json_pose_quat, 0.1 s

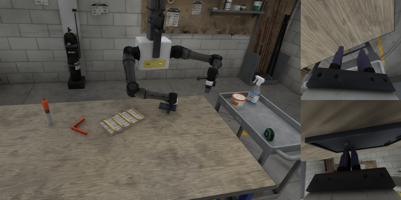R 401 79 25, -59 28 -76, -43 -90 0, 6. L 465 371 169, 0 0 -100, -73 68 0, 39. Base. Camera 1700 -562 969, -80 27 -54, 28 96 6
{"right": {"position": [0.401, 0.079, 0.025], "rotation": [0.077, -0.914, 0.205, 0.340], "gripper": 0.006}, "left": {"position": [0.465, 0.371, 0.169], "rotation": [0.002, -0.398, 0.917, -0.001], "gripper": 0.039}, "base": [0.000, 0.000, 0.000]}

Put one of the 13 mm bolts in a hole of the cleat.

{"right": {"position": [0.400, 0.078, 0.026], "gripper": 0.003}, "left": {"rotation": [0.001, -0.398, 0.917, -0.001]}}
